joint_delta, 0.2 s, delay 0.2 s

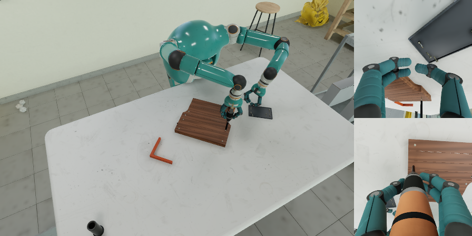R joints 140 49 -109 77 -59 77 -1, 591 -105 170, 0 1 -100, -66 -76 -1, 25, tips 0 -22 145, 12 22 146, -12 19 146. L joints 94 69 -66 108 -82 72 69, 490 141 55, -4 -31 -95, 98 18 -10, 7, tips 0 12 130, 12 -11 131, -12 -12 131. Torso joints 375. Base. Camera 1151 -687 1065, -58 27 -77, 44 90 -1

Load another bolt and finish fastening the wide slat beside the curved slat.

R501501500501500501501485t500515494i500486495m500490496 L516456455444458540820499t500500500i500500500m500500500
